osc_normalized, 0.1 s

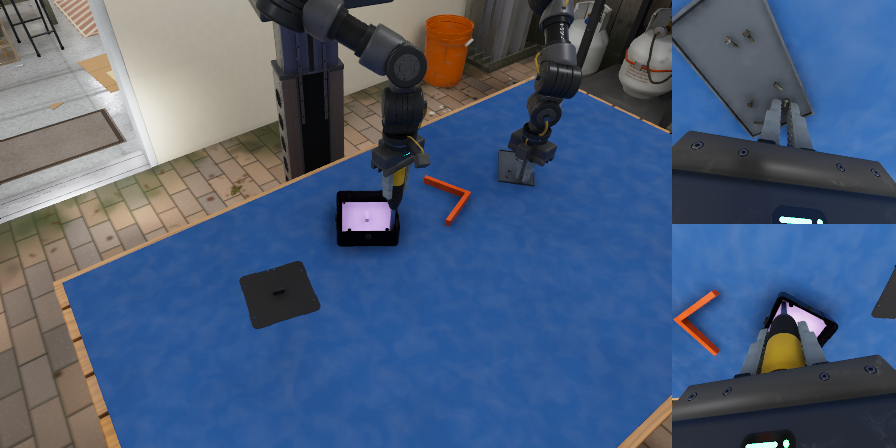R 578 -9 168, 0 0 -100, 34 -94 0, 36. L 490 427 15, 0 0 -100, 95 30 0, 10. Base. Camera 1324 -397 873, -68 23 -70, 33 94 -2

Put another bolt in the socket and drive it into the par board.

[-0.001, 0.000, -0.003, 0.000, 0.000, 0.000, 1.00, 0.000, 0.000, 0.000, 0.000, 0.000, 0.000, 0.82, 0.000, 0.000, 0.000]
